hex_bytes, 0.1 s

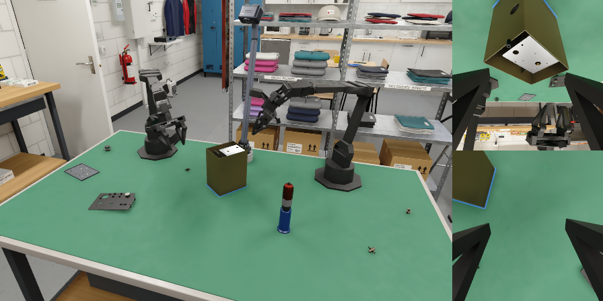R -198 519 1069, 29 92 -25, -61 -2 -79, 66. L 117 467 1109, -57 82 6, -20 -7 -98, 66. Camera 1507, 0 45 89, 100 0 0

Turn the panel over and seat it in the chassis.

7808EA8267DD79E853000800800800800800800000
